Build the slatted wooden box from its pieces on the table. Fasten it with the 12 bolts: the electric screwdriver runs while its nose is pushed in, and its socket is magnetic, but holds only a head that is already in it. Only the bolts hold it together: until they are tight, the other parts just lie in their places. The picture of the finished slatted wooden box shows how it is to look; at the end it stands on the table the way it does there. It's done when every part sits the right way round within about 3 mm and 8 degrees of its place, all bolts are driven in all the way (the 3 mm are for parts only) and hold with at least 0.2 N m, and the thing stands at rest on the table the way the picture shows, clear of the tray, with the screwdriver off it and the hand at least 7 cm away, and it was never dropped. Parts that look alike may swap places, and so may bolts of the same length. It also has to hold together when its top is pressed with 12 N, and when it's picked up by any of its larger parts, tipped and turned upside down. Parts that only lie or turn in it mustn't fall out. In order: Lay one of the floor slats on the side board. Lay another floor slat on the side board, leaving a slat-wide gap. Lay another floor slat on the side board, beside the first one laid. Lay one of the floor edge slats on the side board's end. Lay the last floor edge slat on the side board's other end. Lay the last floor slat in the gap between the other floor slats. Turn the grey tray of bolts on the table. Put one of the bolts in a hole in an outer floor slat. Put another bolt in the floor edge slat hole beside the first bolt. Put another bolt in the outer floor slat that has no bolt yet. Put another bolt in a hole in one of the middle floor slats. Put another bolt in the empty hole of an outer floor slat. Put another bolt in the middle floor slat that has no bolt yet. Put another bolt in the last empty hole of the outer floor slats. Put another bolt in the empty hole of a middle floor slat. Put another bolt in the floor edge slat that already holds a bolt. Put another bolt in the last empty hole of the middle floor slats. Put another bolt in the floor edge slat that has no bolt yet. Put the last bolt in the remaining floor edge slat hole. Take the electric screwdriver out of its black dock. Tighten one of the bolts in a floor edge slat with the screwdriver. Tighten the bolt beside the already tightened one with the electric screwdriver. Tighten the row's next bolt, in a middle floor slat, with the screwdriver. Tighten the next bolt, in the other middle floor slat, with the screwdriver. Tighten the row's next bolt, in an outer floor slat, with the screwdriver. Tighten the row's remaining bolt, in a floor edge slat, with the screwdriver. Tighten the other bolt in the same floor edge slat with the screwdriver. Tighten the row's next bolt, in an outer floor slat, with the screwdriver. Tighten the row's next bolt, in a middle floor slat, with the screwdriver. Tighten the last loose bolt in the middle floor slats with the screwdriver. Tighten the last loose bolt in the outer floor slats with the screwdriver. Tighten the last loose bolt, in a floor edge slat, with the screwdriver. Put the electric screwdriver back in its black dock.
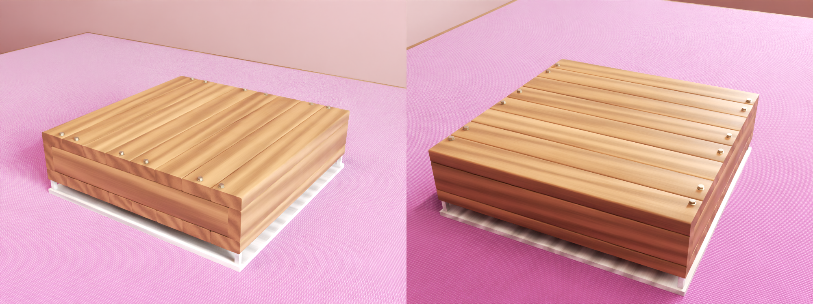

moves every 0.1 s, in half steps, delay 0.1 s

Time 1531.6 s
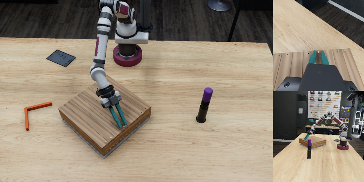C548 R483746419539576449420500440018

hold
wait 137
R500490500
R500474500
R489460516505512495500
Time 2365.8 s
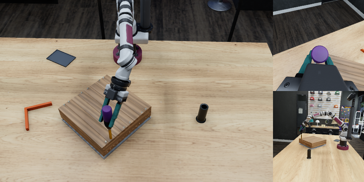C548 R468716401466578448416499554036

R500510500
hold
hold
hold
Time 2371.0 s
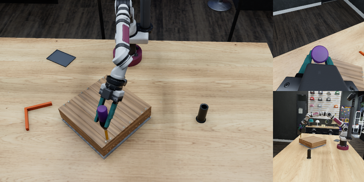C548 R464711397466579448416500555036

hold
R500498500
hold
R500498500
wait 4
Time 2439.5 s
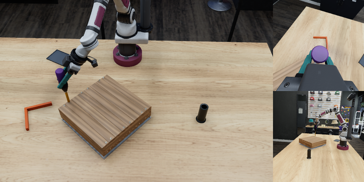C548 R414715453439578487479499598036

hold
hold
hold
R500506500
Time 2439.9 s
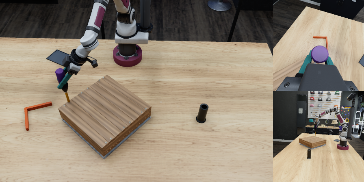C548 R414715453439578487479499598036

R500508500
hold
hold
hold
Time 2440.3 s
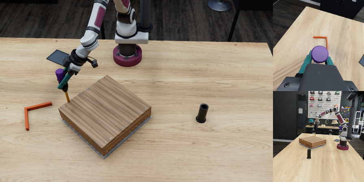C548 R414715453439578487479499598036

hold
R500508500
hold
hold
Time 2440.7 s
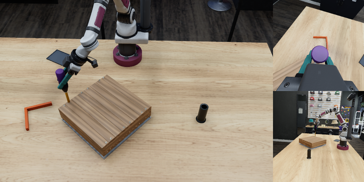C548 R414716453439578487479499598036

hold
hold
hold
R500508500
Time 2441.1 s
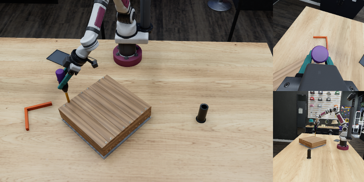C548 R414716453439578487479499598036

hold
hold
hold
hold
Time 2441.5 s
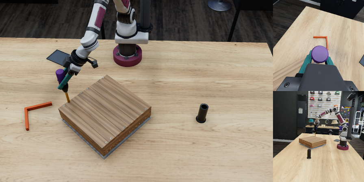C548 R414716453439578487479499598036

R500508500
hold
hold
hold
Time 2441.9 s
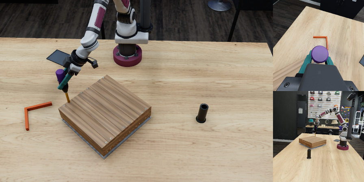C548 R414716453439578487479499598036

R500508500
hold
R500508500
hold
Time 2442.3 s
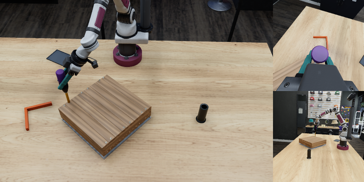C548 R414716453439578487479499598036

R500508500
hold
R500508500
hold
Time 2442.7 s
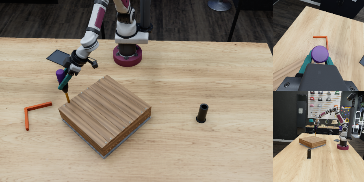C548 R414716453439578487479499598036

R500510500
hold
R500498500500500500500
hold
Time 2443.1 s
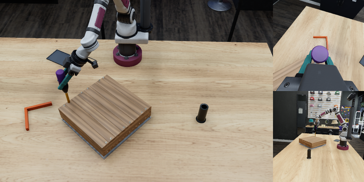C548 R414716453439578487479499598036

hold
hold
hold
hold
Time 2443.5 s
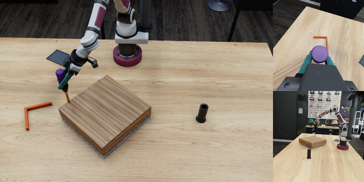C548 R414716453439578487479499598036

hold
hold
hold
hold
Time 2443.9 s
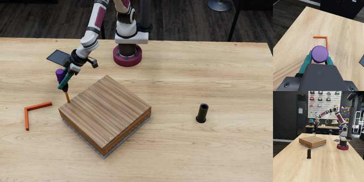C548 R414716453439578487479499598036

hold
hold
hold
hold
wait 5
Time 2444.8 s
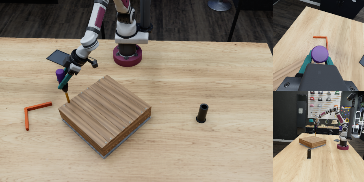C548 R414716453439578487479499598036

hold
hold
hold
hold
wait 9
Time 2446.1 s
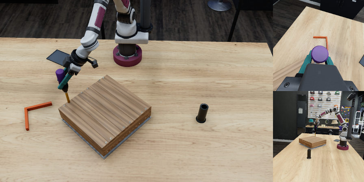C548 R414716453439578487479499598036

hold
R500494500
R502480500
R517472517498510500500
R537474541500522498500
R549482555500528498500
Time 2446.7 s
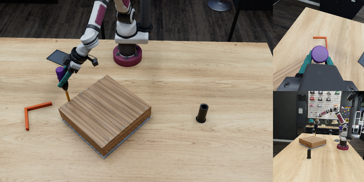C548 R415713455439578489482500598036

R550492560500530500500
R540500550502526500500
R527506533502518500500
R515506517
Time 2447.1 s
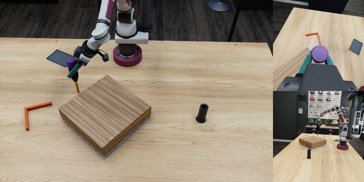C548 R425711466437578501501500600036

R505502507500504500500
hold
R500498500
hold
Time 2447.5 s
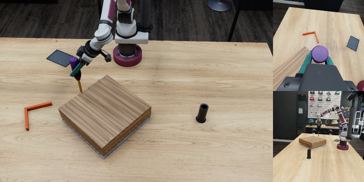C548 R427711468438578503505500600036

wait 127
R502502500
R502506500
R502508498
R500506498
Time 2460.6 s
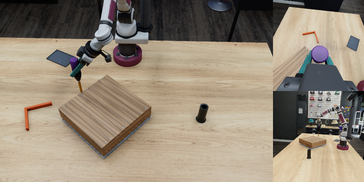C548 R427712468437578503505500600036

R500504500
R502504502
R502508500
R500508500
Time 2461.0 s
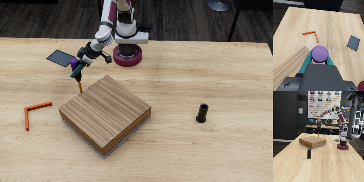C548 R427713468437578503505500600036

R500508500
R500510502
R502510502
hold
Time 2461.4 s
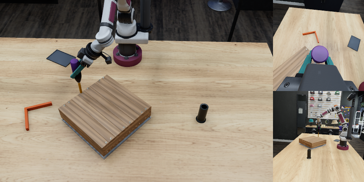C548 R427714468436577503505500600036

hold
R496498499498500502500
hold
hold
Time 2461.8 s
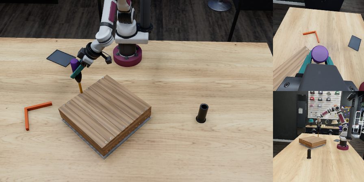C548 R427714468436577502505501600036

hold
hold
R502504500
hold
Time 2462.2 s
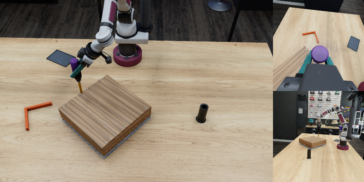C548 R427713468436577503505500600036

hold
hold
hold
hold
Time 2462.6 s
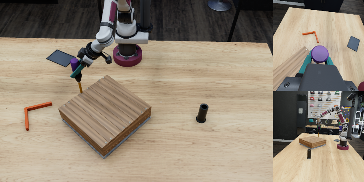C548 R427713468436577503505500600036

hold
hold
hold
hold
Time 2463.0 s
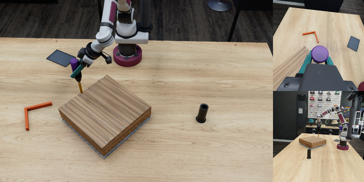C548 R427713468436577503505500600036

hold
hold
hold
hold
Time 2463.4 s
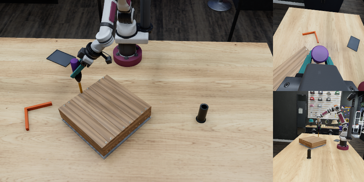C548 R427714468436577503505500600036

hold
hold
hold
hold
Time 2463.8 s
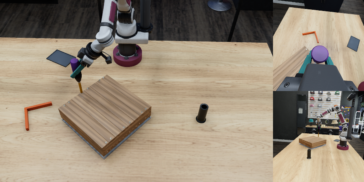C548 R427714468436577503505500600036

hold
hold
hold
hold
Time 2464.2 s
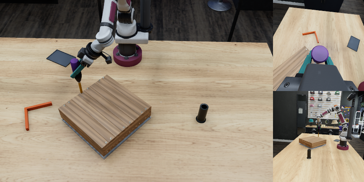C548 R427714468436577503505500600036

hold
hold
hold
hold
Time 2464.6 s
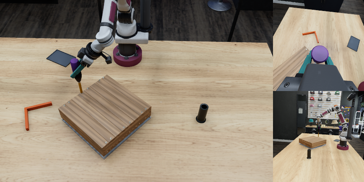C548 R427714468436577503505500600036

hold
hold
hold
hold
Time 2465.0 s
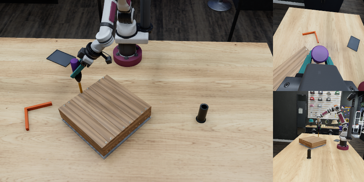C548 R427714468436577503505500600036

hold
hold
hold
hold
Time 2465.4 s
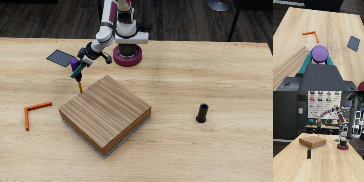C548 R427714468436577503505500600036

hold
hold
hold
hold
